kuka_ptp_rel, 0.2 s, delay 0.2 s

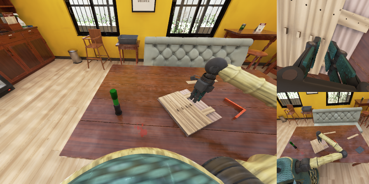R joints 151 95 43 132 -83 -103 -153, 468 -472 98, 0 1 -100, 22 -98 -1, 22. Torso joints 459. Base. Camera 131 -17 552, 71 -14 -69, -20 -98 0

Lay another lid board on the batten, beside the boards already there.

PTP_REL {A1 -0.21, A2 -1.40, A3 -0.48, A4 -0.14, A5 0.49, A6 1.27, A7 0.17}
SET_base({forward -14.0, left -0.1, turn_left 0.90})
